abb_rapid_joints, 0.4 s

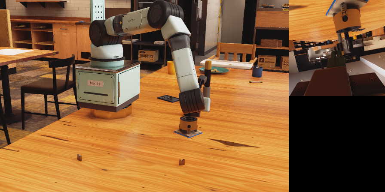R joints 24 72 -12 79 -124 -96 -162, 446 -117 126, -9 93 -35, -99 -10 0, 4. Camera 705 -1314 498, -36 89 -27, 93 38 1
MoveAbsJ [24.5,71.5,-12.3,79.1,-123.6,-95.7,-161.7], vmax, fine, tool0;
g_MoveTo 4.4;

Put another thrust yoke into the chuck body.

MoveAbsJ [25.4,78.7,-3.4,68.5,-133.8,-100.0,-158.9], vmax, fine, tool0;
g_MoveTo 0.5;
